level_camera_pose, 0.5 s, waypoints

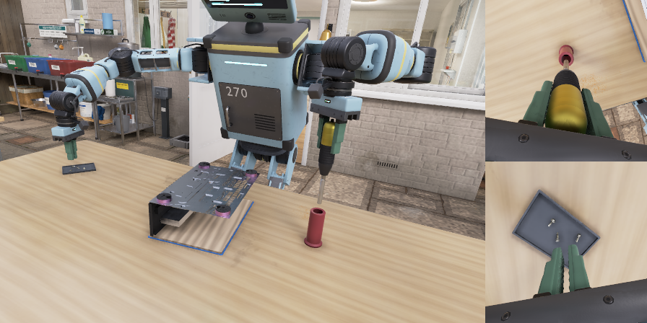R -628 422 1109, 0 100 0, -17 0 -99, 8. L 216 207 701, 0 100 0, -48 0 87, 36. Base. Camera 480, 2 35 94, 100 -5 0
R343606527500600500483500401008 L554552425500600500452500587036 B500500500

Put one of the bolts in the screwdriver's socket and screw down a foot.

R340609525500600500449500414009 L554548425500600500452500588000
